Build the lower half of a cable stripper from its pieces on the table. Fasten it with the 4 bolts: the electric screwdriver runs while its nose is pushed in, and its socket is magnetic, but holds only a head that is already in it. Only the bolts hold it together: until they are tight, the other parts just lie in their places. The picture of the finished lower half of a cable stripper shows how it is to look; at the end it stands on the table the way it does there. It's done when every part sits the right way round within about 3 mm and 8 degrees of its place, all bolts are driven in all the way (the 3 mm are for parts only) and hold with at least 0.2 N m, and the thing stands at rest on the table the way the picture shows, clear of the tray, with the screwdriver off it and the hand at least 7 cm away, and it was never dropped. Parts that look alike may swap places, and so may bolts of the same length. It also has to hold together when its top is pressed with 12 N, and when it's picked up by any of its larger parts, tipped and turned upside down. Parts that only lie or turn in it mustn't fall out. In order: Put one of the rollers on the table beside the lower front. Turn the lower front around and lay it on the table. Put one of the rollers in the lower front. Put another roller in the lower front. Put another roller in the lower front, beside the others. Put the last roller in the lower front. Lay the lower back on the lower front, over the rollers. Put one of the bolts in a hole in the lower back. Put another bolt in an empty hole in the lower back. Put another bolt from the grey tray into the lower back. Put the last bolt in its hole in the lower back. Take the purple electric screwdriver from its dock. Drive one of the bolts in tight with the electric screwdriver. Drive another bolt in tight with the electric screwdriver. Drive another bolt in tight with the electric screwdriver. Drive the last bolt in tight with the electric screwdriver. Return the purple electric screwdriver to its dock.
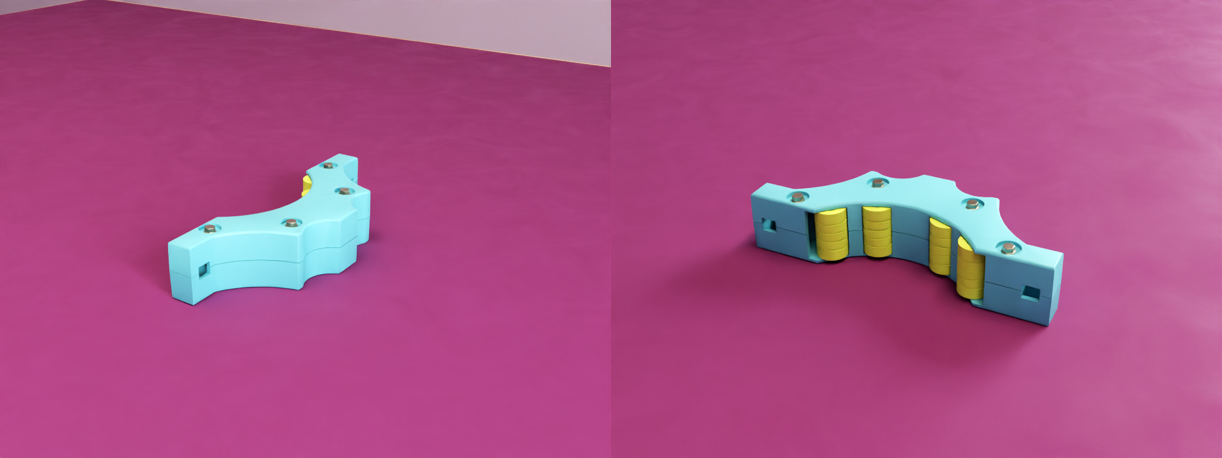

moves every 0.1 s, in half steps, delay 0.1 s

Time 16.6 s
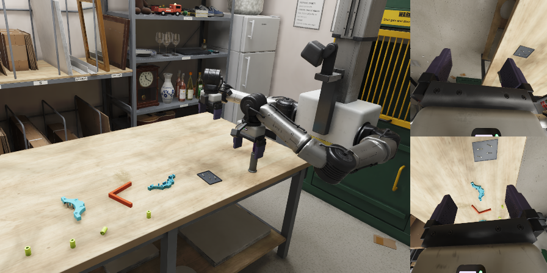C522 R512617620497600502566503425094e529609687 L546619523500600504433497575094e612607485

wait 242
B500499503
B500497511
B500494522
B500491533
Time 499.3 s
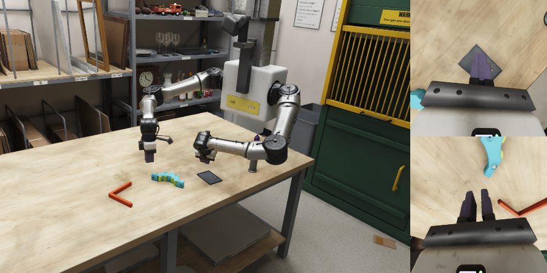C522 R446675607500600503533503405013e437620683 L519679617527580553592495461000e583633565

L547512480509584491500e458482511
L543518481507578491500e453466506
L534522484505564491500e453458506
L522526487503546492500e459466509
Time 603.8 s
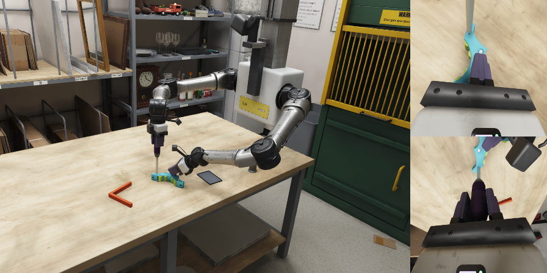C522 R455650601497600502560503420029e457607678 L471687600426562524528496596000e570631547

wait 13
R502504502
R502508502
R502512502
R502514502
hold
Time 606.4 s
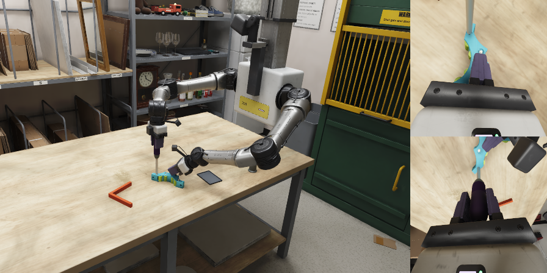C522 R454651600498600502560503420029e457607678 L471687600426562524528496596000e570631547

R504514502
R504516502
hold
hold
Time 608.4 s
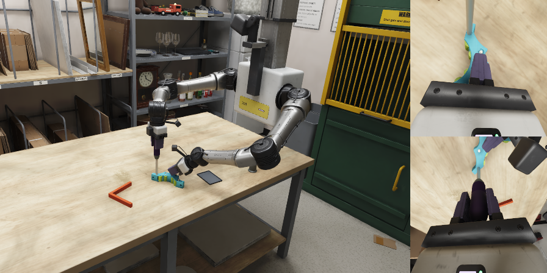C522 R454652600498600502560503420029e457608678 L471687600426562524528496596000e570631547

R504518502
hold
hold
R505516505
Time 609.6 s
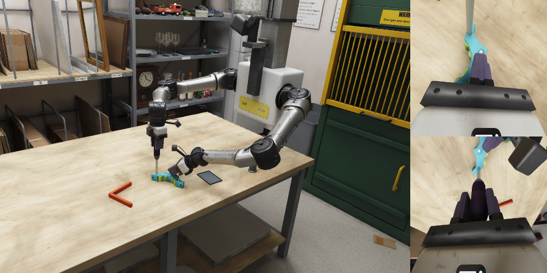C522 R454653600498600503560503420029e457608678 L471687600426562524528496596000e570631547

hold
hold
hold
hold
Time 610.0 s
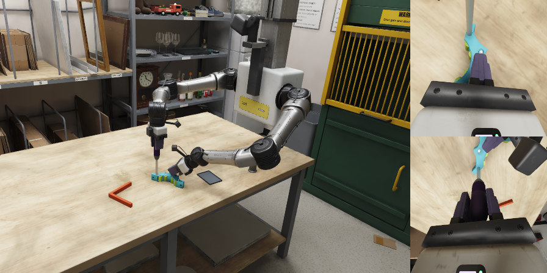C522 R454653600498600503560504420029e457608678 L471687600426562524528496596000e570631547

hold
hold
hold
hold
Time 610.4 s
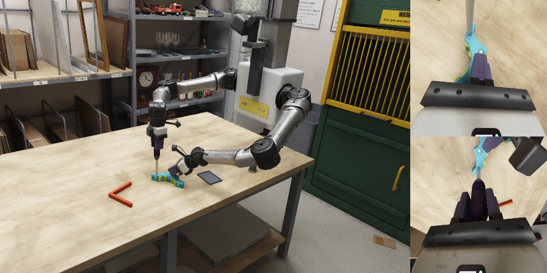C522 R454653600497600503561504421029e457608678 L470687600426562524528496596000e570631547

hold
hold
Re498498504
hold
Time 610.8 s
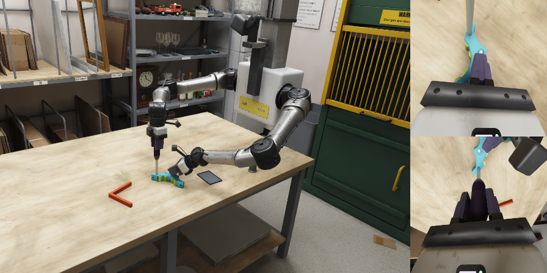C522 R454653600498600503560504420029e457608678 L470687600426562524528496596000e570631547

hold
hold
hold
hold
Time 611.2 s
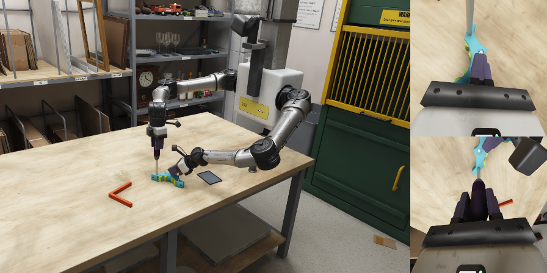C522 R454653600498600503560504420029e457607678 L470687600426562524528496596000e570631547

hold
hold
hold
hold
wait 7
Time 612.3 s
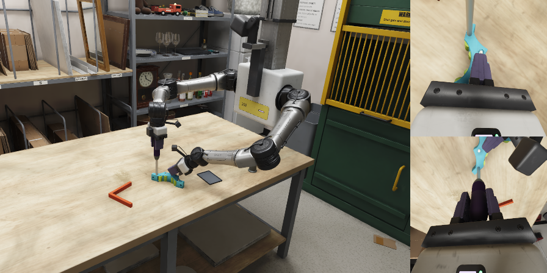C522 R454653600498600503560504420029e457607678 L470687600426562524528496596000e570631547

hold
hold
hold
hold
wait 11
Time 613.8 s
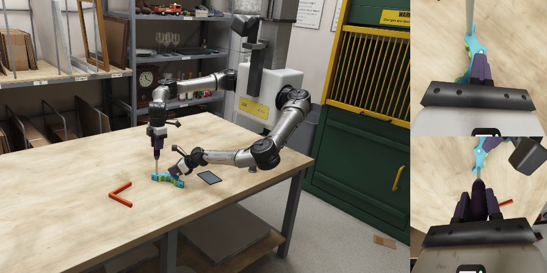C522 R454653600498600503560504420029e457607678 L470687600426562524528496596000e570631547

hold
hold
hold
hold
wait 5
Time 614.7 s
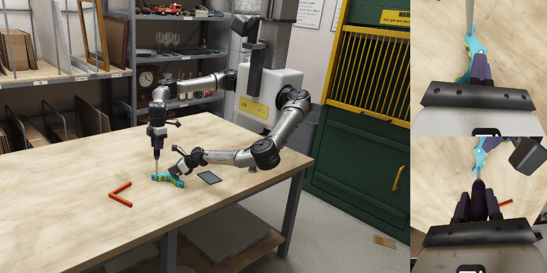C522 R454653600498600503560504420029e457607678 L470687600426562524528496596000e570631547

hold
hold
hold
hold
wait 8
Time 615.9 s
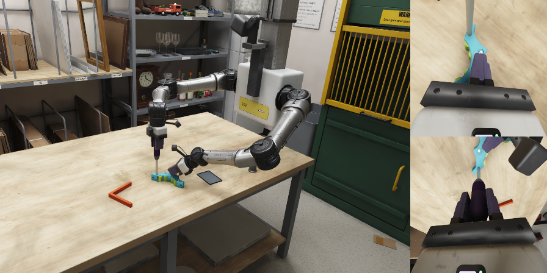C522 R454653600498600503560504420029e457607678 L470687600426562524528496596000e570631547

hold
hold
hold
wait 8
R506506503
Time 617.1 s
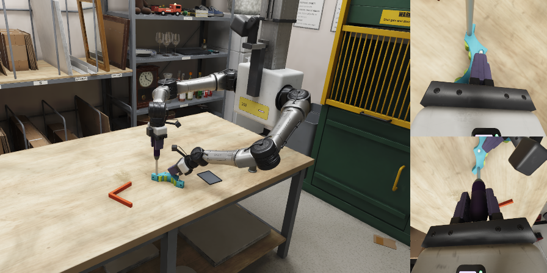C522 R454653600498600503560503420029e457607678 L470687600426562524528496596000e570631547

R506494503
R506478503
R506460503
R502454502
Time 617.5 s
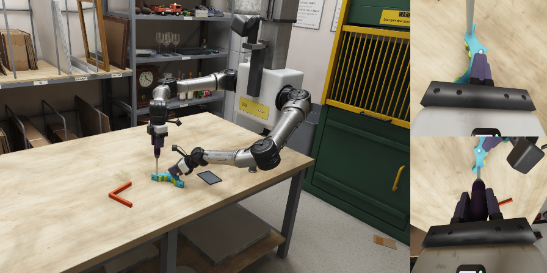C522 R455650601497600502560504420029e457606678 L471687600426562524528496596000e570631547

R500468500
R502484502500502500500 L506518501
L504512501
L504506501
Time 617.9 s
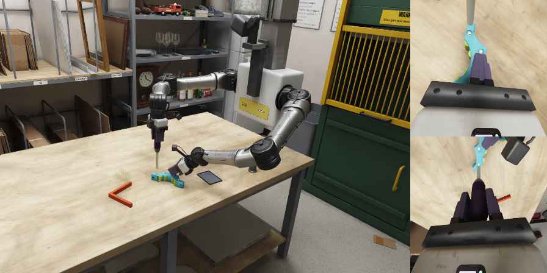C522 R455643601497600502559504420029e456602678 L471687600426562524528496596000e570631547

L502502500
L500498500
L500494500
L500488502
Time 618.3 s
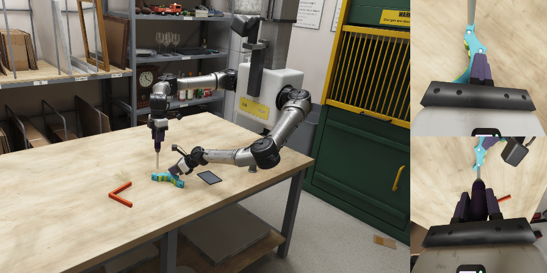C522 R455644601497600502559503419029e456602678 L471687601427563524527496596000e569630546

L500482500
L498478500
L498478500
L500482500
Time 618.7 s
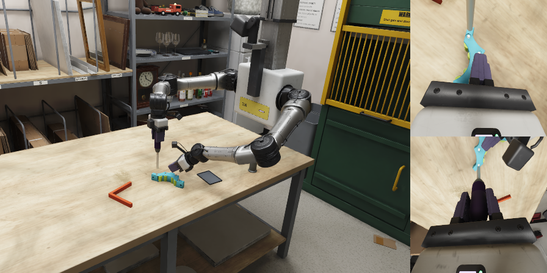C522 R455644601497600502559503419029e456602678 L471682601427564524528496596000e569628546

L500486500
hold
L498498498
hold
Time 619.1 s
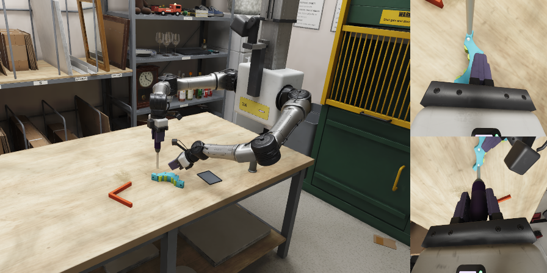C522 R455644601497600502559503419029e456602678 L471680601427564524528496596000e569625545

hold
hold
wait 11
B500498502
B501491510
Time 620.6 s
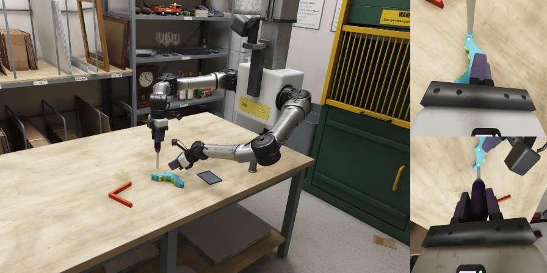C522 R455644601497600502559503420029e456602678 L471680601427564524527496596000e569625545

L500500502 B501478524
B500463538
B500451550
B499444558
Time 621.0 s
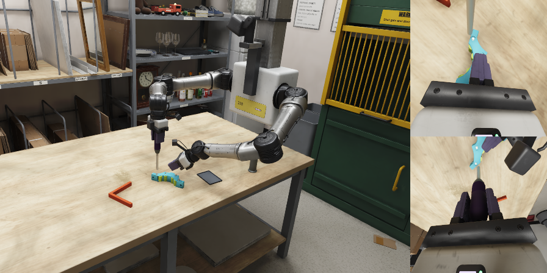C522 R455644598497600502566503425029e451602676 L470680599425564518519496598000e572625550

B496440562
B493441561
B491446557
B490455549
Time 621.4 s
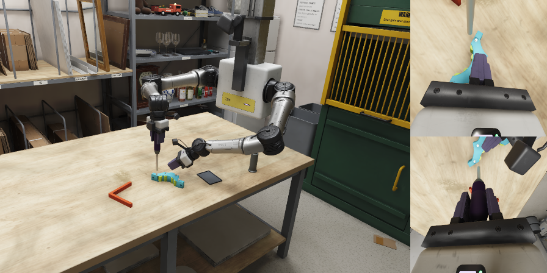C522 R455644596497600502578504438029e437602672 L470680600423564504501496600000e579625570

B491466538
B494479523
B497492509
hold
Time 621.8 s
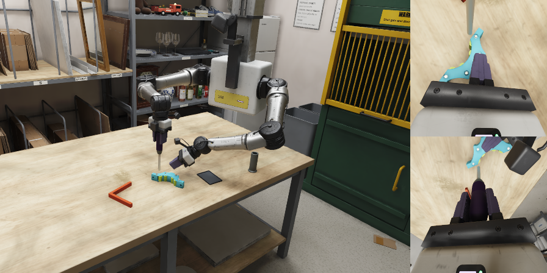C522 R456644597497600501584504446029e430602669 L471680602423563496491496599000e583625585

R502498496
hold
hold
hold
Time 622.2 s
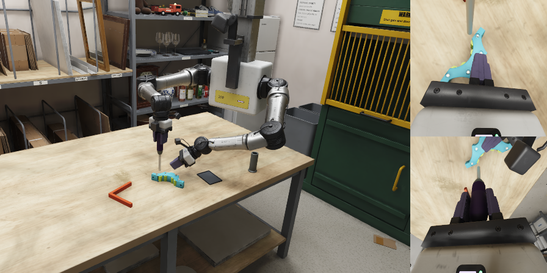C522 R457644596497600501584503446029e430602669 L472680601423564496491496600000e583625585

hold
hold
hold
hold
hold
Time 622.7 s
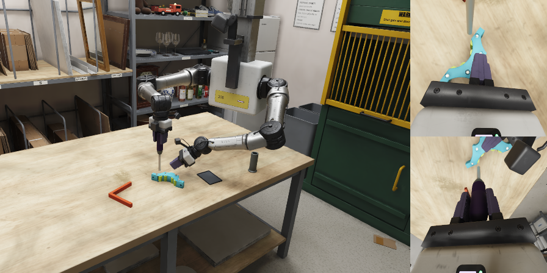C522 R457644596497600501584503446029e430602669 L472680602423564496491496600000e583625585

R506498497500506500500 L500500498500492500500
R517500494500516500500 L499498496500482500500
R535498490500532500500 L497498494500464500500
R554496485500550500500 L497496490500444500500
